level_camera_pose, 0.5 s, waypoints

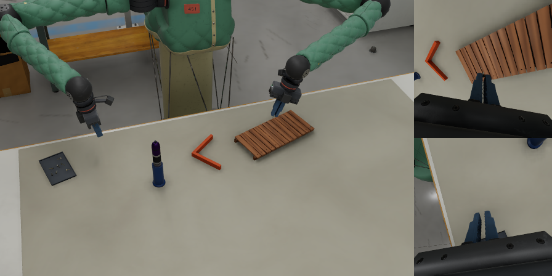R -392 1219 1353, 17 98 5, 36 -1 -93, 9. L 270 1215 1464, -31 95 -10, 95 30 -5, 4. Base. Camera 1357, 0 68 74, 100 -1 0
R402805588517598505536499407009 L568804616469595490595530495004 B500500500

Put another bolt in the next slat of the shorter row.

R371811586507600502539499408010 L597812623493600498590507543000
